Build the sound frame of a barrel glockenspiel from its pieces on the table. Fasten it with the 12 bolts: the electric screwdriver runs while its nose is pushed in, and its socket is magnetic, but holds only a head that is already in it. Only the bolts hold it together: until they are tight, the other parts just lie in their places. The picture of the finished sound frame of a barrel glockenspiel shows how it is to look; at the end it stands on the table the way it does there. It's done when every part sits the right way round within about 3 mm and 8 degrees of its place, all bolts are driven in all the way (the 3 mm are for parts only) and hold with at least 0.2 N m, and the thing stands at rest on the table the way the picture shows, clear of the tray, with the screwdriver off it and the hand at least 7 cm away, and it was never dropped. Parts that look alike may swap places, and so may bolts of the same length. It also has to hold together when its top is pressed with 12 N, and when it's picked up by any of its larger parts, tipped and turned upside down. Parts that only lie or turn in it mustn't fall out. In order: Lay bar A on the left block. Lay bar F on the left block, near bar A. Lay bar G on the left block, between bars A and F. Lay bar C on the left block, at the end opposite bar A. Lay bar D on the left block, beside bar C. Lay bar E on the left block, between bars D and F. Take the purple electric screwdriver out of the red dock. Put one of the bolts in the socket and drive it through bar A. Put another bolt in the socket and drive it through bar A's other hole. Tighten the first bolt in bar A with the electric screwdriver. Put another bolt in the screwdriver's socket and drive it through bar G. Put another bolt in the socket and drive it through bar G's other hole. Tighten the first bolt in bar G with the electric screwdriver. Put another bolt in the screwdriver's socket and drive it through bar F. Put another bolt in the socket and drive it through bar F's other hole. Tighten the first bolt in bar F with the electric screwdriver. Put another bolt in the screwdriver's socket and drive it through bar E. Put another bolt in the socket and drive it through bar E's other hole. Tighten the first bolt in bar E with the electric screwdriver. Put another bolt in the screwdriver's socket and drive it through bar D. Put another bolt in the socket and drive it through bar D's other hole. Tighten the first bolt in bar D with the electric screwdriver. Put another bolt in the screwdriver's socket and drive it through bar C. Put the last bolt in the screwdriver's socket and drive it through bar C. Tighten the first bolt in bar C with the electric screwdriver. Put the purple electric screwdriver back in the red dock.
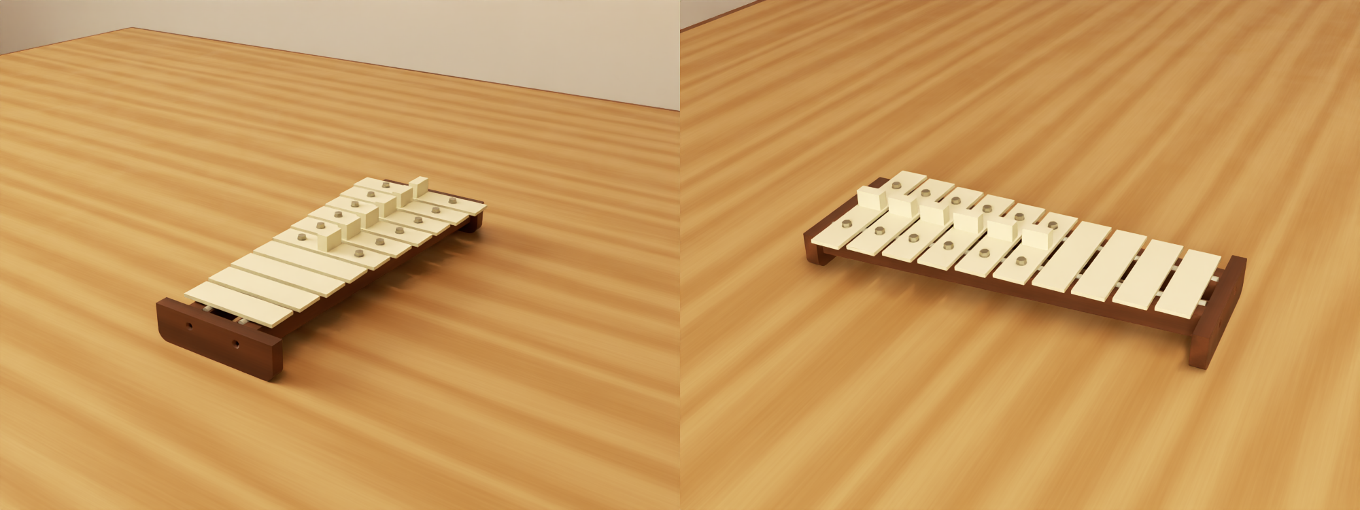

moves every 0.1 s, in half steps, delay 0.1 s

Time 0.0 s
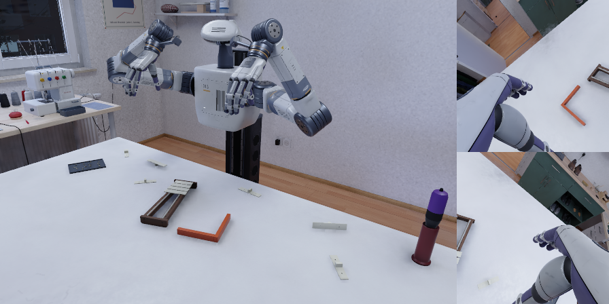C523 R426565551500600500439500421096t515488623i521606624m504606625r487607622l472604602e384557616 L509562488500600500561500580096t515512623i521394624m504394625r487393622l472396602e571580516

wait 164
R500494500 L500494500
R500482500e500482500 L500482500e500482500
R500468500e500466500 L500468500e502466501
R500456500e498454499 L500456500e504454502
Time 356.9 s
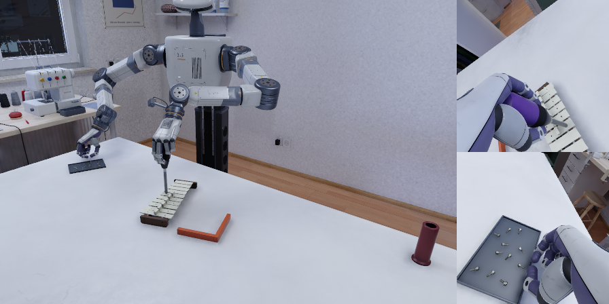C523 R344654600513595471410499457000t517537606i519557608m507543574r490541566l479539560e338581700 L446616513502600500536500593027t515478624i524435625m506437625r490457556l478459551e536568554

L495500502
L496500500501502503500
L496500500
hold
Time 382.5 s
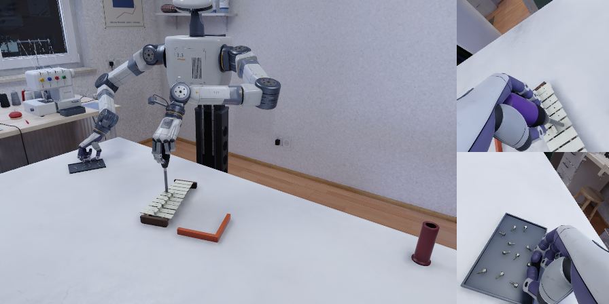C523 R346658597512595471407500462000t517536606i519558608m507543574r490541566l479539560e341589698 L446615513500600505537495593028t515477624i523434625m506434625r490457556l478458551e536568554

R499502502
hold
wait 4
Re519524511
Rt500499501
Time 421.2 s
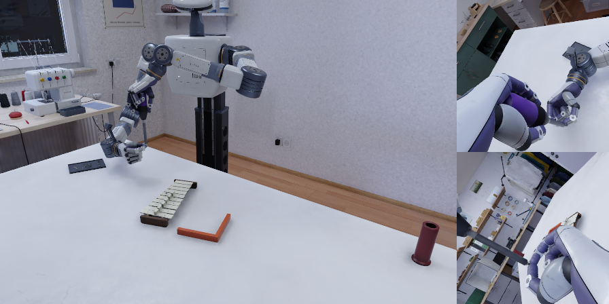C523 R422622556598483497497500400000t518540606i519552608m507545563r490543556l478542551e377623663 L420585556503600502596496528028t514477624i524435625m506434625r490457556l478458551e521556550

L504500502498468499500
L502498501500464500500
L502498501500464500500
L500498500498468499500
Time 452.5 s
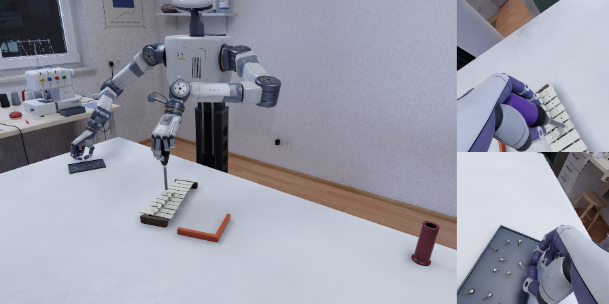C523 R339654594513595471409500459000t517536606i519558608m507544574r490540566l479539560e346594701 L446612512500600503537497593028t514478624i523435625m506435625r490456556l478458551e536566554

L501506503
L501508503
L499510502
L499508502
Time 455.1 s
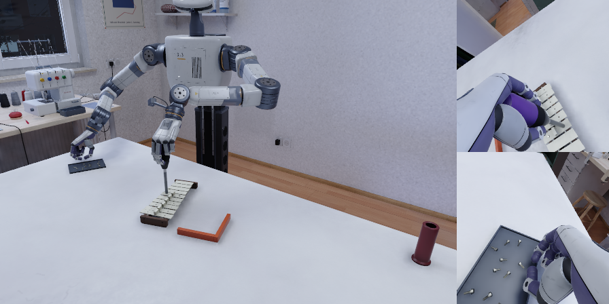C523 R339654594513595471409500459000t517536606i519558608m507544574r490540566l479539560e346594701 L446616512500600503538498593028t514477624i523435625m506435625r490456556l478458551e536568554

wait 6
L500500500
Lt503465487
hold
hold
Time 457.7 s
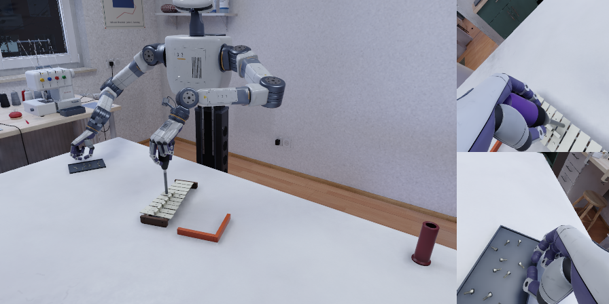C523 R339654594513595471409500459000t517536606i519558608m507544574r490540566l479539560e346594701 L445616512501600503576497565028t515477624i523435625m506435625r490456556l478458551e541566555

L499498502502538501500
L499498502502538501500
L499498502502536501500
L499498502500538500500
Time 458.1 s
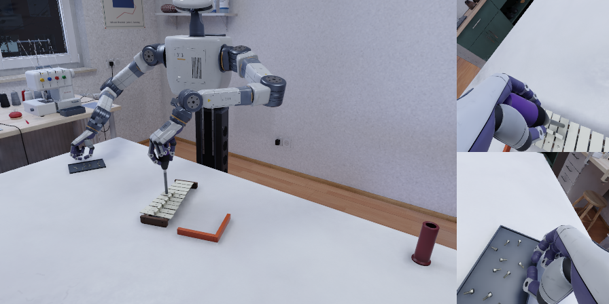C523 R339654594513595471409500459000t517536606i519558608m507544574r490540566l479539560e346594701 L445616513502600503591497542028t515477624i523435625m506435625r490456556l478458551e541566555

L499500502500536500500
L499500502502532501500
L499498502502530501500
L499498502500526500500
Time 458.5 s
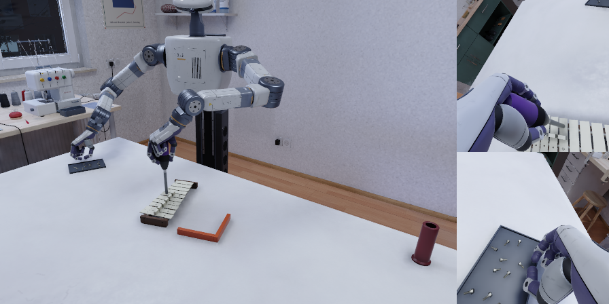C523 R339654595513595471409500459000t517536606i519558608m507544574r490540566l479539560e346594701 L445616513502600502598498518027t514477624i523435625m506435625r490456556l478458551e538567555

L499498502500518500500e491496496
L502498501502510501500
hold
L500498500500502500500
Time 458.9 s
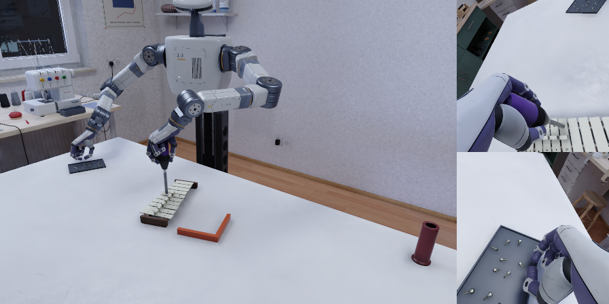C523 R339654594513595471409500459000t517536606i519558608m507544574r490540566l479539560e346594701 L445616513502600502600498506027t514477624i523435625m506435625r490456556l478458551e537567554

hold
hold
hold
hold
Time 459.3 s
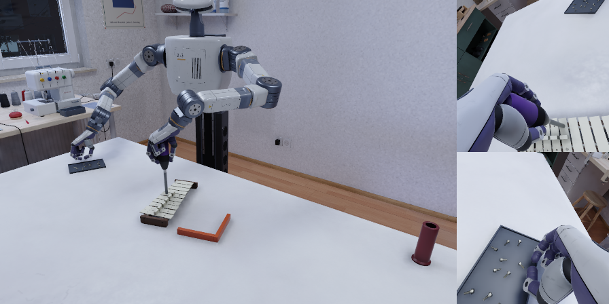C523 R339654594513595471409500459000t517536606i519558608m507544574r490540566l479539560e346594701 L445616513502600502600498505027t515477624i523435625m506435625r490456556l478458551e537567554

Lt502465487
hold
hold
hold
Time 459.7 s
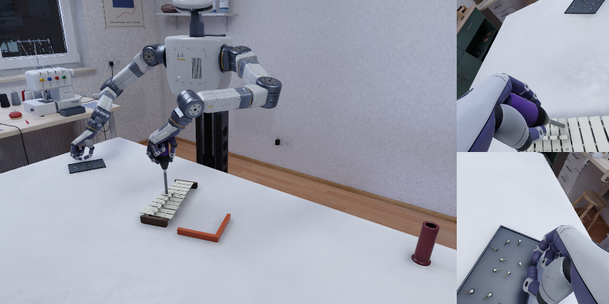C523 R339654594513595471409500459000t517536606i519558608m507544574r490540566l479539560e346594701 L445616513502600502600498505027t514477624i523435625m506435625r490456556l478458551e537567554

hold
hold
hold
hold
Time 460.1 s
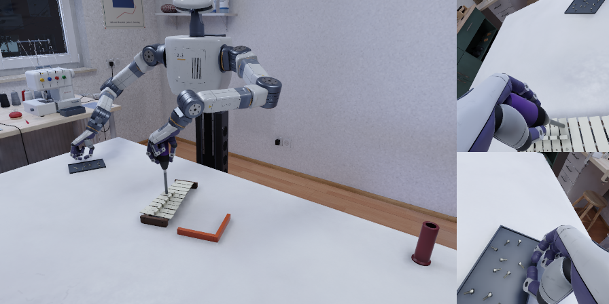C523 R339654594513595471409500459000t517536606i519558608m507544574r490540566l479539560e346594701 L445616513502600502600498505027t514477624i523435625m506435625r490456556l478458551e537567554

L500500500
hold
hold
hold
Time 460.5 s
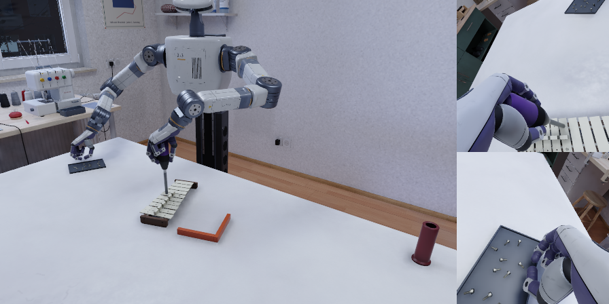C523 R339654595513595471409500459000t517536606i519558608m507544574r490540566l479539560e346594701 L445616513502600502600498505027t514477624i523435625m506435625r490456556l478458551e537567554

hold
hold
hold
hold
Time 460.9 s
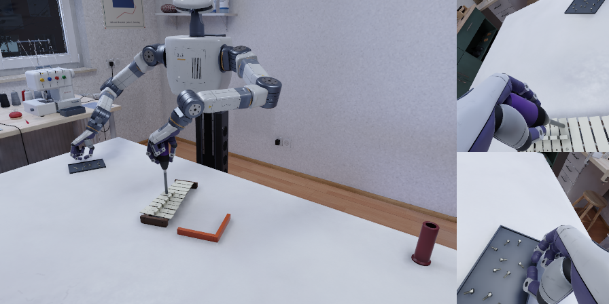C523 R339654595513595471409500459000t517536606i519558608m507544574r490540566l479539560e346594701 L445616513502600502600498505027t514477624i523435625m506435625r490456556l478458551e537567554

hold
L500502500
L501504498
L501506498
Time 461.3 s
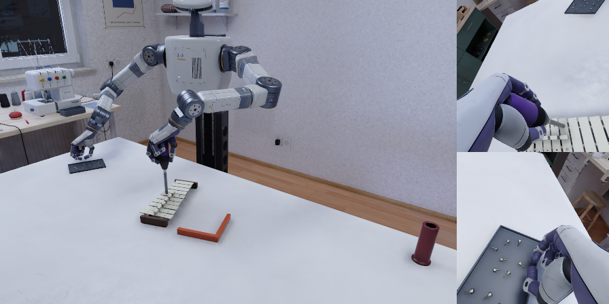C523 R339654595513595471409500459000t517536606i519558608m507544574r490540566l479539560e346594701 L445616513502600502600498505027t514477624i523435625m506435625r490456556l478458551e537567554

hold
L503508499
hold
L500508500
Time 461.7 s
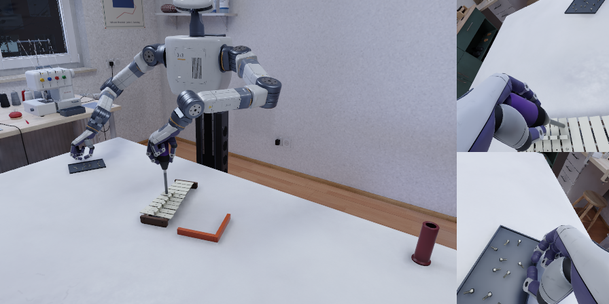C523 R339654595513595471409500459000t517536606i519558608m507544574r490540566l479539560e346594701 L445617513502600502600498505027t515477624i523435625m506435625r490456556l478458551e537567554

hold
hold
hold
hold
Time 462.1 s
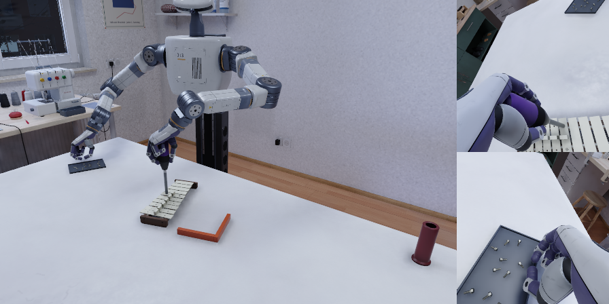C523 R339654595513595471409500459000t517536606i519558608m507544574r490540566l479539560e346594701 L445617513502600502600498505027t515477624i523435625m506435625r490457556l478458551e537567554

hold
L502508501
Lt501465487
hold
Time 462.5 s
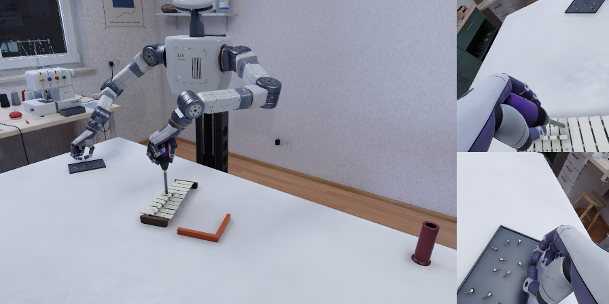C523 R339654595513595471409500459000t517536606i519558608m507544574r490540566l479539560e346594701 L445617513502600502600498506027t515477624i523435625m506435625r490457556l478458551e537567554

hold
L500508500
hold
Lt499465487
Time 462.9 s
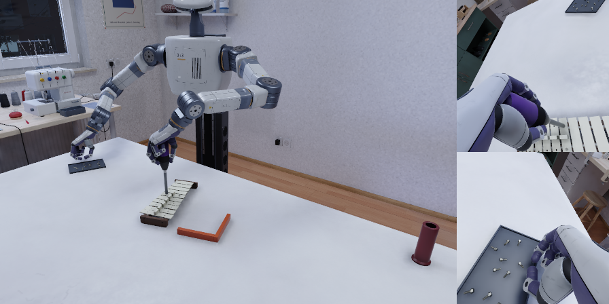C523 R339654595513595471409500459000t517536606i519558608m507544574r490540566l479539560e346594701 L445617513502600502600498506027t517478624i523435625m505436625r490457556l478458551e537567554

hold
Lt498465487
hold
hold
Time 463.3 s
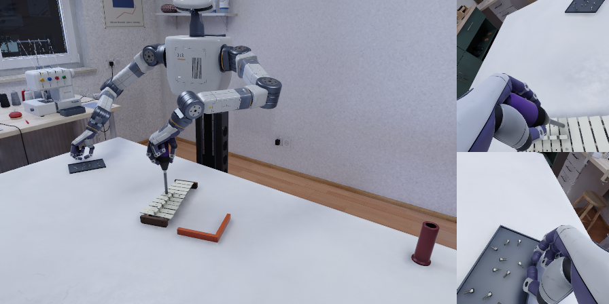C523 R339654595513595471409500459000t517536606i519558608m507544574r490540566l479539560e346594701 L445617513502600502600498505027t515477624i523435625m506435625r490456556l478458551e537567554

hold
hold
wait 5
L502506501501496498500t499465487
L502502501501494498500
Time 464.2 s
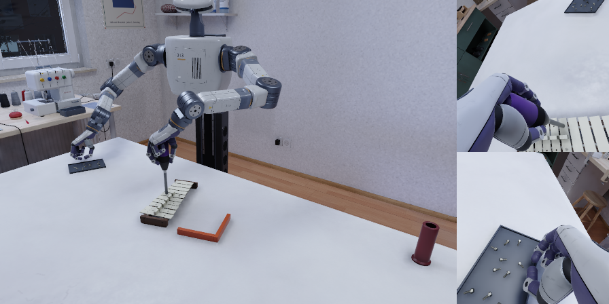C523 R339654595513595471409500459000t517536606i519558608m507544574r490540566l479539560e346594701 L445617513502600502600498506027t514477624i523435625m506435625r490456556l478458551e537567554

L503500499502492501500
L501498498502492501500
L501498498500500500500
L500498500500512500500
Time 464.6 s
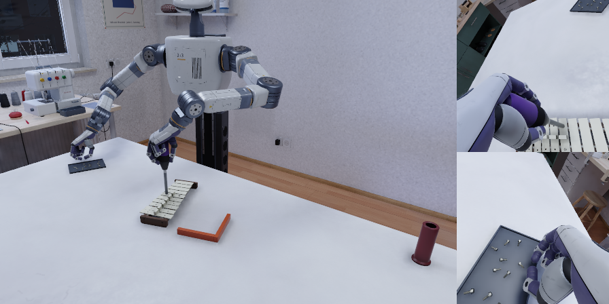C523 R339654594513595471409500459000t517536606i519558608m507544574r490540566l479539560e346594701 L445616513502600502600498510027t514477624i523435625m506435625r490456556l478458551e538567554

L500498500500506500500
L500496500500492500500
L502496501500496500500
L503494499500512500500
